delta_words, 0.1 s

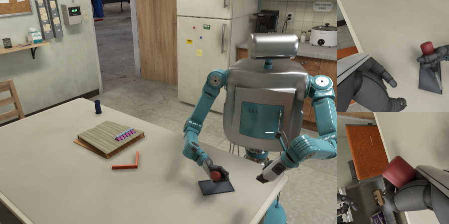R 251 772 992, 89 -23 -39, -3 83 -56, 0, tips 34 65 102, 20 39 65, 5 39 65. L 353 721 930, -9 68 73, 67 -50 55, 14, tips 15 -26 124, 15 -68 125, 7 -44 74. Base. Camera 899, -1 43 90, 100 3 0

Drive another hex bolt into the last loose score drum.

R right 13 up 23 away 11 tipnear 7 ccw 5 tipleft 1t500501500i501508491m500508492 L right 0 close 1t500500500i500500500m500500500
